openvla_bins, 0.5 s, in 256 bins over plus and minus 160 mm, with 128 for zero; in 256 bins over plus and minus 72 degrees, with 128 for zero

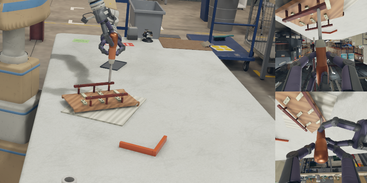R -103 -207 1870, 36 88 29, 14 -36 92, 29, tips 0 -23 145, 0 22 145. L -107 -163 1894, 8 64 -77, 99 5 14, 23, tips 0 20 145, 0 -19 145. Base. Camera 739, 9 -93 -36

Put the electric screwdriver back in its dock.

128 124 127 128 128 128 28 128 128 128 128 128 128 128 124 126 128 128 128 17 128 135 132 128 118 135 128 128 128
